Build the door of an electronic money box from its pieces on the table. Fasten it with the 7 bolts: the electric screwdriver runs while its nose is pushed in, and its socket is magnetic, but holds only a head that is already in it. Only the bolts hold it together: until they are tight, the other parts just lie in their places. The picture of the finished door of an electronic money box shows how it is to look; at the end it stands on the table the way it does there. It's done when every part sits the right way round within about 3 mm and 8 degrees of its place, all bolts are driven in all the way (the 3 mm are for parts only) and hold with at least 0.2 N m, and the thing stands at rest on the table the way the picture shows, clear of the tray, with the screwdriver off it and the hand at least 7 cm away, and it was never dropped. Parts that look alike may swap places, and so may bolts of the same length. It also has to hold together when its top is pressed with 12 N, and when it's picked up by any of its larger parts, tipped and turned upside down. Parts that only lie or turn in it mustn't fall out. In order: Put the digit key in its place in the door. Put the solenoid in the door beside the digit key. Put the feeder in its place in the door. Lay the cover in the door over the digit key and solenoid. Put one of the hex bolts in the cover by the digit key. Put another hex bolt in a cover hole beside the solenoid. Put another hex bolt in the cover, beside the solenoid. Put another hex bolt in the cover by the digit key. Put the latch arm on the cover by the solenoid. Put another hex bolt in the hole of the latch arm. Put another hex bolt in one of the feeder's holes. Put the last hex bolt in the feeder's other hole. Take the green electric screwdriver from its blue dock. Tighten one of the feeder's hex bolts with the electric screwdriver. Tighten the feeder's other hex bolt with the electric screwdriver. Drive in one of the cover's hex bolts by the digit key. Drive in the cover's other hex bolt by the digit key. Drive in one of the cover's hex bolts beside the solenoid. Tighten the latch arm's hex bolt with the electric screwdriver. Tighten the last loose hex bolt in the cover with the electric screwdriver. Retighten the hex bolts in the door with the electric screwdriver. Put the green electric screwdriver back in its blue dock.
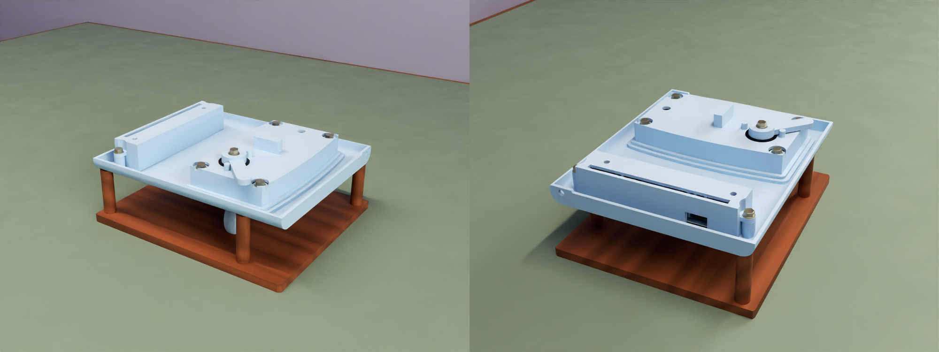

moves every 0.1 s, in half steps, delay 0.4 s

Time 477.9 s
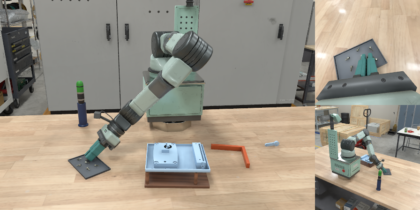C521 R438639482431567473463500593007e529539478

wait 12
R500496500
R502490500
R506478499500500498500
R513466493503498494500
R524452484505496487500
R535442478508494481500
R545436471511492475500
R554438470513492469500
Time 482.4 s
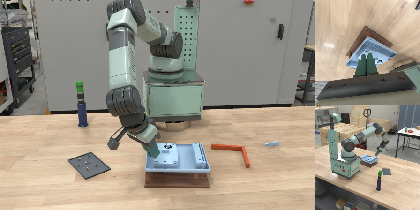C521 R500614448535587534430500572007e476511491

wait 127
R500502500
R500508500
R498516502
R500522502500498500500
R500526502
R502520500
R500510500
R502504500
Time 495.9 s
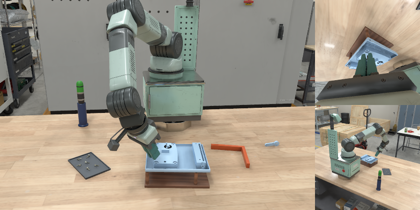C521 R500616448535587534430500572007e476512491

R500502500
hold
hold
hold
hold
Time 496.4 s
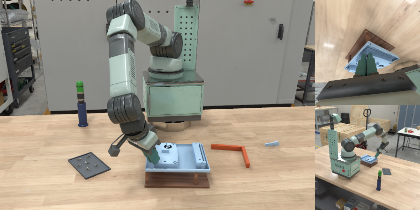C521 R500620448535587534430500571007e476515490

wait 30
R502502500
R502504502
R502508502
R500510502
R500500500
R500500502
hold
hold
hold
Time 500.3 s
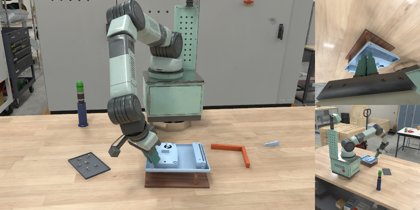C521 R500620448535587534430500571007e476516490

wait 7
R500502500
R500504500
R500506500
hold
hold
hold
hold
hold
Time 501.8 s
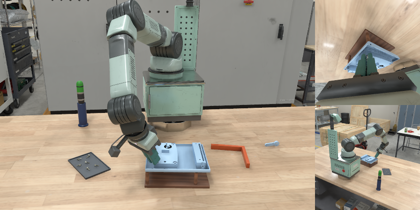C521 R500620448535587534430500571007e476515490

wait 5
R500504500
hold
hold
R498502502
hold
R502502502
hold
R504504498
hold
R502502496
hold
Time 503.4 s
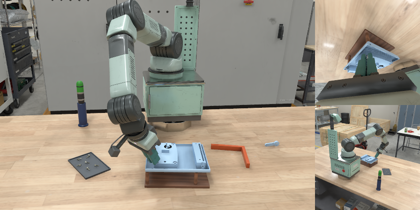C521 R500620449535587534430500571007e476515490

R498502498
R498502498
R496504498
R496502500
R496502502
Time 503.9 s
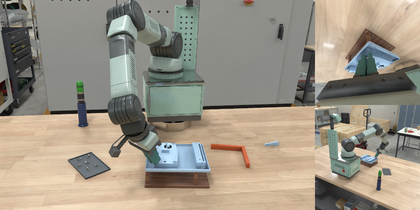C521 R500620448535587534430500571007e476516489

R496502504
R500502500
hold
hold
R500502500500502500500
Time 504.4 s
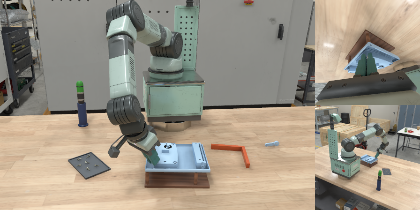C521 R500621448535587534430500571007e476516490

R500504500
R500504500498502502500
R500504498
R500502498498500502500
R500504500
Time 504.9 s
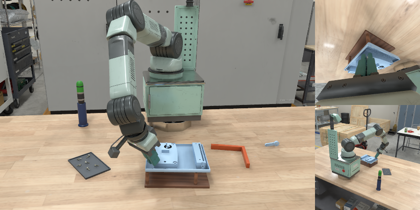C521 R500621448535587534430500572007e476516489

R500502500498500502500
R500504500
R500504500
R498506500498500502500
hold
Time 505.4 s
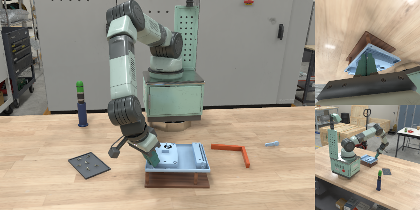C521 R500622448534588532431501572006e476516490

R498504500
hold
R500502500
hold
R500500500500500500500
